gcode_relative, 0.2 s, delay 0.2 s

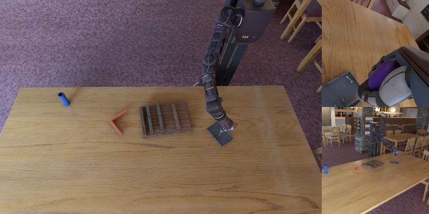R 629 -205 156, -11 8 -99, 60 80 0, 22, tips 13 22 104, 19 55 105, 5 57 105, -9 36 47, -18 35 42. Base. Camera 1117 -612 1180, -52 4 -85, 4 100 2

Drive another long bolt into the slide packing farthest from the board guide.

G91 G1 X-0.1 Y7.3 Z0.1 A0.0 B0.1 C-8.0 S7.3
